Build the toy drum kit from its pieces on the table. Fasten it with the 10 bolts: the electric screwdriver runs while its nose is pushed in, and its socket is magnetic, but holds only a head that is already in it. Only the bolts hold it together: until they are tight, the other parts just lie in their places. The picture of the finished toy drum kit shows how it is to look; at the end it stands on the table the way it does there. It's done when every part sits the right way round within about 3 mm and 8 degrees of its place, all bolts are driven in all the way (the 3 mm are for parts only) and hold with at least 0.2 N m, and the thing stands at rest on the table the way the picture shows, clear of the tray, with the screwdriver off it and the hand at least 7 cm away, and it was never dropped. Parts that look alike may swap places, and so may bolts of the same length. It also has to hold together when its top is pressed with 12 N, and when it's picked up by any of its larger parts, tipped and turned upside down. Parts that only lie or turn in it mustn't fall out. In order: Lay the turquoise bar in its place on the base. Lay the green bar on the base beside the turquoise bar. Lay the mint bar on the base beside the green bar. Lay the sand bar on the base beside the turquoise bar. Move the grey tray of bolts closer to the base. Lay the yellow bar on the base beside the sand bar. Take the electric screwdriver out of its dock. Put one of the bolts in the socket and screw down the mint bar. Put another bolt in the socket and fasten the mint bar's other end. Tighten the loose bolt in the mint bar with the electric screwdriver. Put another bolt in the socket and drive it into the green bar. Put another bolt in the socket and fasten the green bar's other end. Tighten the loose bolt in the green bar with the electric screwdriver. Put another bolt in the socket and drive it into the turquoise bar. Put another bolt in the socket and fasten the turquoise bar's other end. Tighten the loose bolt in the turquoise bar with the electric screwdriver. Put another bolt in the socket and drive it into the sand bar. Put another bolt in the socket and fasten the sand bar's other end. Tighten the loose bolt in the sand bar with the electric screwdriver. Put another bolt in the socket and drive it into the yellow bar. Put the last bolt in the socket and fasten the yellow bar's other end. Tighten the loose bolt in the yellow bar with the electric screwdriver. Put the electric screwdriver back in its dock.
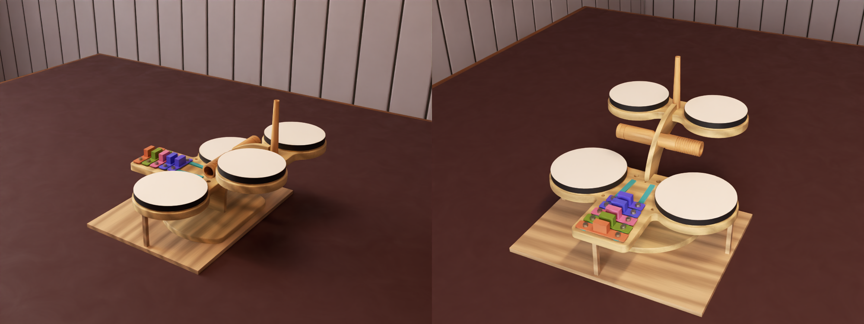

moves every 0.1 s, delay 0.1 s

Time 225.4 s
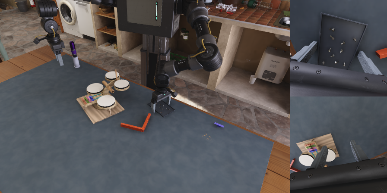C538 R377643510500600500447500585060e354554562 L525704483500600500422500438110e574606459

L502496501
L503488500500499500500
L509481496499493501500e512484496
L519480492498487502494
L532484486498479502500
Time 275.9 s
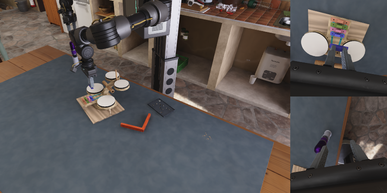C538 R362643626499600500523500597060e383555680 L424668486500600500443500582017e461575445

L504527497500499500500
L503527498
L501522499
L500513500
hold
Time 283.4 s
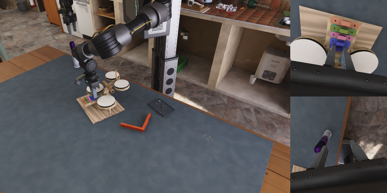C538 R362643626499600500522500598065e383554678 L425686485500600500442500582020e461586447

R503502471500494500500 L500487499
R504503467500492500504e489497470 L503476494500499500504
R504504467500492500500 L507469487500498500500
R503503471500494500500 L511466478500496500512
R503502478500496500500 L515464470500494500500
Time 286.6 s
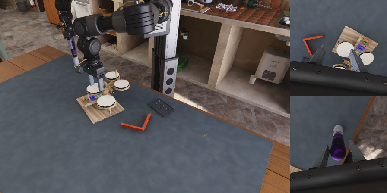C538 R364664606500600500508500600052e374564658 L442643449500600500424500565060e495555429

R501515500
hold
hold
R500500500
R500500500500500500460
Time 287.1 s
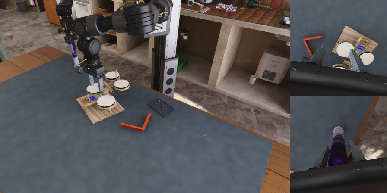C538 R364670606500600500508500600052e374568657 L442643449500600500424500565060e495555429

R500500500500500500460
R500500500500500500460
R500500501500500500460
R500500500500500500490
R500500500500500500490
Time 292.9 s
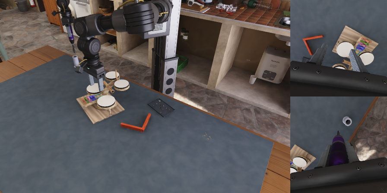C538 R372634589500600500491500600035e377545649 L442643449500600500424500565060e495554429

R524493446500485500500
R523494448499486500500
R520494453499487500500e508494455
R516495462500489500500
R512495474500492500500
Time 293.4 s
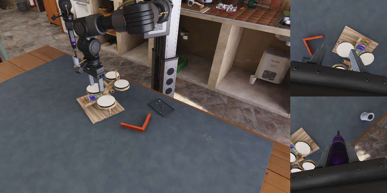C538 R384631562500600500465500594035e379541620 L442643449500600500424500565060e495554429

R508496485499495500500
R504498494
hold
R500499501500500500500
hold
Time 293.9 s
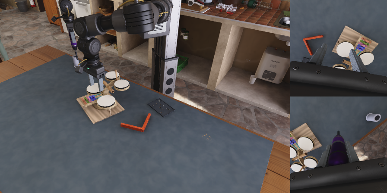C538 R386631558500600499461501592035e380541616 L442643449500600500424500565060e495554429

R500498500
hold
R500499499 L502500500 B500500505
R501499495500499500500 L506499498500498500500 B500500514
R504499488500497500500 L514500493500497500500 B500500525
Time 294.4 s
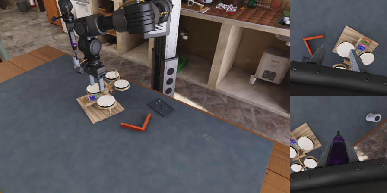C538 R386631556500600499459501591035e380541613 L445643448500600500423500564060e499554429

R507498481500496501500 L522500489500496501500 B500500536
R509498478500495501500 L527501489500495501500 B500500546
R509498478500495501500 L527500491500495500500 B500500555
R509498481500495500500 L524500494500495500500 B500500561
R508499484500496500500 L521499496500496500500 B500500568
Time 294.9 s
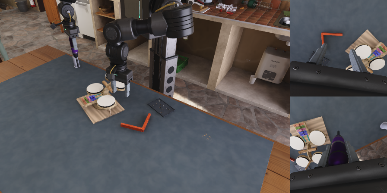C538 R398631525500600500437500578035e382541581 L482643436500600500409500542060e539556429

R508499487500496500500 L519499498500497500500 B500500573
R509498489500497500500 L518499499500497500500 B500500579
R509498491500497500500 L516500500500497500500 B500500581
R507498494e507497494 L512500501 B500500583
R504498497 L507500501500499500500 B500500582
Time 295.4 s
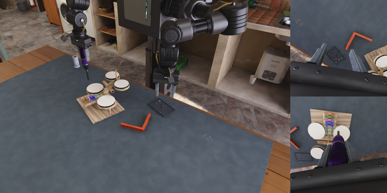C538 R425631491500600500415500552035e394541541 L534643435500600500400500509060e591558447

R501498500 B500500579
R497499503 L497499501 B500500576
R495499504499501500500 L493499499500501500500 B500500570
R492499505499502500500 L490499498500502499500 B500500565
R490499506500502500500 L487499496500503499500 B500500557
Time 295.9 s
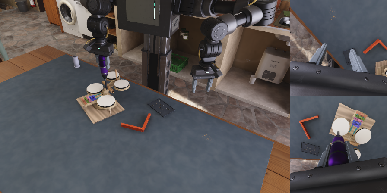C538 R452631472500600499404500529035e409541512 L572643446500600500401500483060e624557473

R487499507500503500500 L484499494500503500500 B500500549
R484499508500504500500 L481500492500503500500 B500500539
R482499509500504500500 L479499490500504500500 B500500529
R480499509500504500500 L476499489500505500500 B500500518
R478499509500505499500 L474499488500505500500e478493483 B500500508
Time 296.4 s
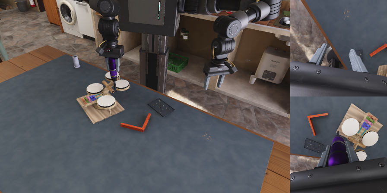C538 R460631469500600499402500522035e412541501 L581643451500600500403500476060e630556482

R478498509500505499500 L475499489500505500500
R482498508501504500500 L480499491499504500500
R489498506500503500500 L487500495500503500500
R496499504 L495500497
hold
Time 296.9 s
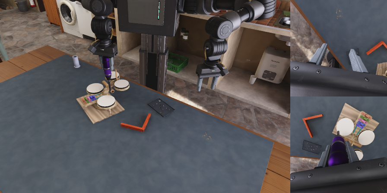C538 R453631472501600499404501528035e405541504 L573643447500600500402500482060e623554477

hold
hold
hold
hold
hold
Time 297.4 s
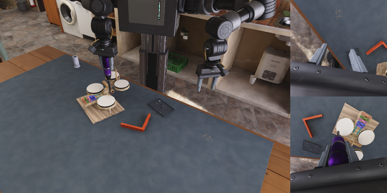C538 R453631472501600499404501528035e404541504 L573643447500600500402500482060e622554476

hold
hold
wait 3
L500500501500500500504
R501500502500506500500e501497500 L494505504
R501502503500514500500e503494501 L487511508500500500509
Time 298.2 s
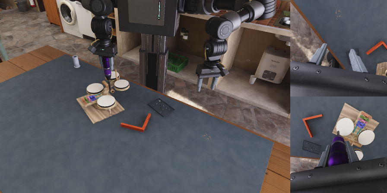C538 R453631472501600499404501528035e404541504 L573643447500600500402500482064e622554476

R501504504500524500500 L478519515
R501506505500532500500 L471527521500500500508
R501509505500532500500e500509497 L465532524
R501513505501526501500 L461536525500500500508
R501516503501516500500 L461536525
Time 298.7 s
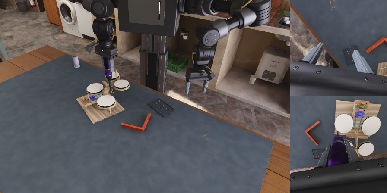C538 R454635474500600499426500567035e405543503 L560656456500600500402500482086e611562468

R501517502500507500500 L462537526500500501509
R500512501500502500500 L462535525e460525483
L461535525500500500508
L461534526
L462535526499500500505
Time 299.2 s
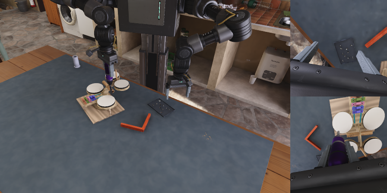C538 R454640475500600500434500575035e405547502 L540674468500600501402500482105e590576460

L466533523
L473531518
L483527511
L492524505
L499515501
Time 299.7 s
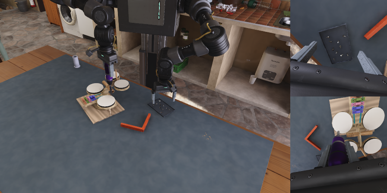C538 R454640475500600500433500575035e405547502 L526690477500600500402500482110e575590459

hold
hold
hold
hold
hold
hold
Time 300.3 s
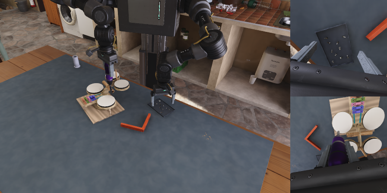C538 R454640475500600500433500575035e405547502 L526692477500600500402500482110e575591460

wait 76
L499501505500501500467
L497504514500504500500
L496508525500507500460e488509501
L496511533500509500460
L496514533500508500460
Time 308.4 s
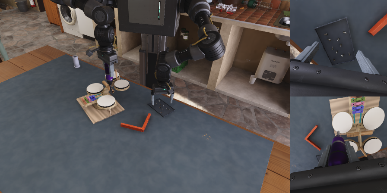C538 R454640475500600500433500575035e405547502 L525695484500600500401500488086e571595460

L498515523500506500460
L499512511500503500460
R501499500 L500506504500501500461
hold
hold
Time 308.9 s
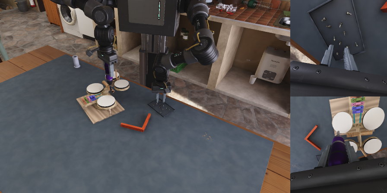C538 R454640475500600500433500575035e405547502 L524700492500600500400500496021e568600462

hold
L500500500
hold
L500500500
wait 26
L500502499
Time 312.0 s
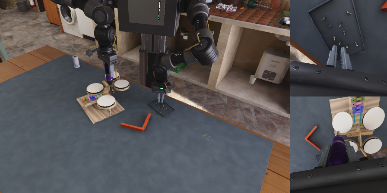C538 R454641475500600500433500575035e405547502 L524700492500600500400500496011e568600462

L500506498
L500509498
L500509499
L500506499
hold
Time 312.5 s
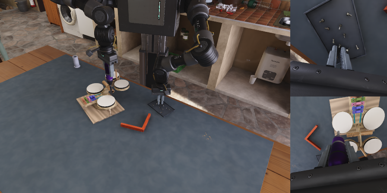C538 R454641475500600500433500575035e405547502 L524704491500600500400500496011e568602463

hold
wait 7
L500500500500500500497
hold
L500500500500500500497
hold
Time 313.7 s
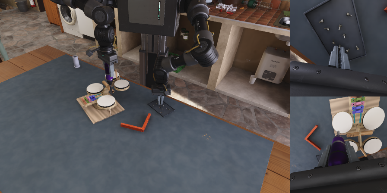C538 R454641475500600500433500575035e405547502 L524704491500600500400500495003e569602463

hold
hold
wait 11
L500496500
L500488500500501501500
L495481498501504503500
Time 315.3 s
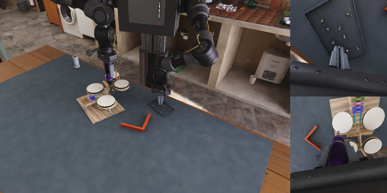C538 R454641475500600500433500575035e405547502 L524703491500600500400500496002e569601462

L488479496502510507500e509482494
L477482493503519513500
L468486491503527518500
L461489489502532523500
L459490487499533525500
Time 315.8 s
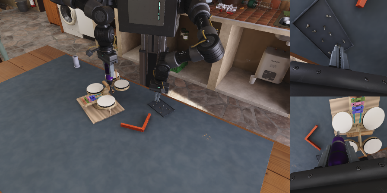C538 R454640475500600500433500575035e405547502 L514694488481598507405480525002e578596461

L460490487497532527500e522504505
L459490488494531528500
L460489487492530529500
L461489487490529529500
L461488486487527530500
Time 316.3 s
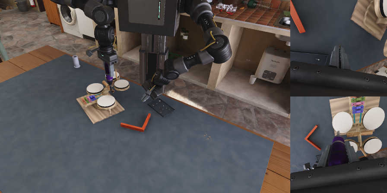C538 R454641475500600500433500575035e405547502 L493689482446582519449450570002e584599463

L460488486485525531500
L461489487484523531500
L462489488482520532500
L462488489480518532500
L463488488479515532500
